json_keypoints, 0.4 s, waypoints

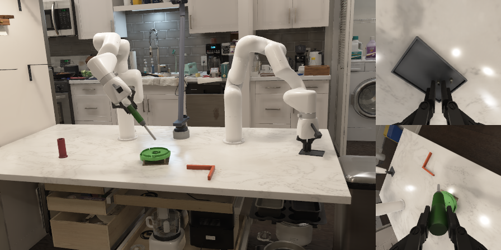R 525 -75 292, 1 61 -80, 55 -67 -50, 30. L 205 721 31, 0 0 -100, 49 -87 0, 10. Camera 2055 645 603, -93 -27 -24, -27 96 -5
{"right": {"points": [524.1, -147.4, 387.5, 511.4, -57.9, 304.7, 539.0, -91.3, 279.5]}, "left": {"points": [205.2, 720.9, 151.5, 212.8, 707.9, 31.5, 198.0, 734.3, 31.5]}}

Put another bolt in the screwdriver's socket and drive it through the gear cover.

{"right": {"points": [523.9, -147.9, 387.8, 514.0, -61.4, 302.8, 536.2, -88.3, 282.4]}, "left": {"points": [206.0, 721.0, 149.5, 213.8, 707.7, 29.5, 198.8, 734.5, 29.5]}}
